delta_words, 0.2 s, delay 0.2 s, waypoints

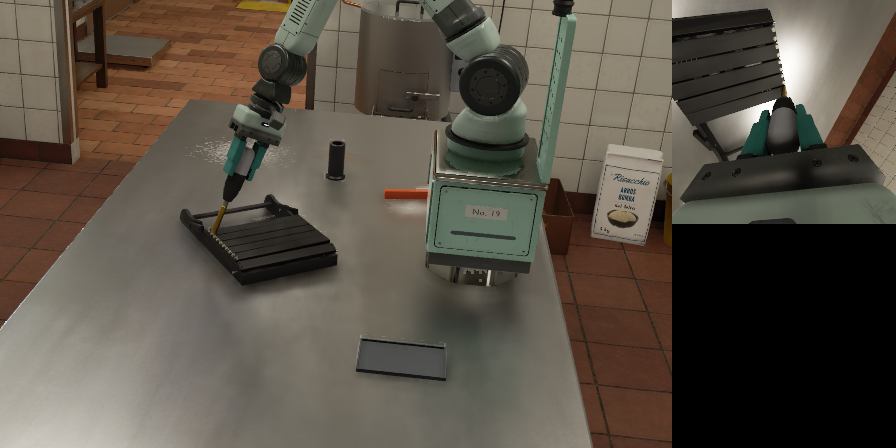R -150 705 1734, -34 92 -19, -80 -39 -45, 34. Camera 874, 3 42 91, 100 -6 0

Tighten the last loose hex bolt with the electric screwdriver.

R left 8 up 13 away 1 tipaway 2 tipright 4 close 34
